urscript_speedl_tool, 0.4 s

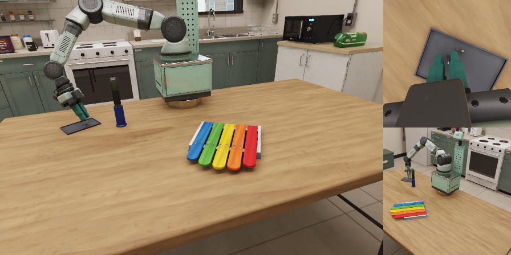R -495 388 963, 41 91 -10, -24 0 -97, 12. Camera 431, -2 43 90, 100 4 0

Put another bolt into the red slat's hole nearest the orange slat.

speedl(in_tool([-0.010, -0.001, 0.006, 0.01, 0.49, 0.00]), a=5)
rq_move(223)
